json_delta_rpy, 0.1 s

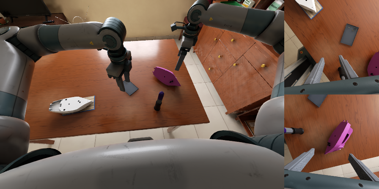R 604 -285 248, 0 0 -100, 92 -39 0, 123. L 443 52 264, 0 0 -100, 91 -42 0, 52. Base. Camera 123 -8 698, 50 -5 -86, -9 -100 0

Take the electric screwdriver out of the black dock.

{"right": {"position": {"x": -0.1, "y": -0.3, "z": -0.1}}, "left": {"position": {"x": -4.7, "y": -22.7, "z": 1.6}, "rotation": {"roll": -0.1, "pitch": 0.0, "yaw": 0.3}}}
